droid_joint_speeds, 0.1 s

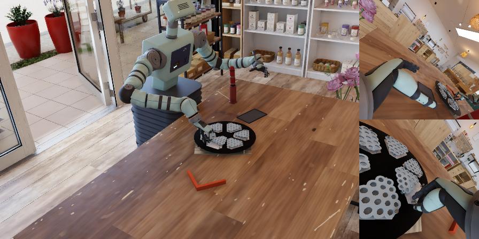R joints 39 80 -41 107 66 -59 64, 534 -366 46, 0 0 -100, 100 0 0, 0, tips 6 30 104, 20 46 107, 6 37 62. L joints 9 40 16 101 134 -69 43, 476 295 155, 0 -100 -3, -100 0 10, 81, tips 13 10 103, 18 -88 105, 4 -90 106. Torso joints 185. Base. Camera 1387 -1623 1007, -55 68 -48, 80 60 -7

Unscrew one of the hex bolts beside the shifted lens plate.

[0.00, 0.00, 0.00, -0.01, 0.00, 0.01, -0.01, 0.95, 0.007, 0.014, 0.002, 0.000, 0.000, 0.000, 0.000, 0.000, 0.000, 0.00, 0.00, 0.00, 0.00, -0.01, 0.00, 0.00, 0.00, 0.000, 0.000, 0.000, 0.000, 0.000, 0.000, 0.000, 0.000, 0.000, 0.000, 0.000, 0.000, 0.00]
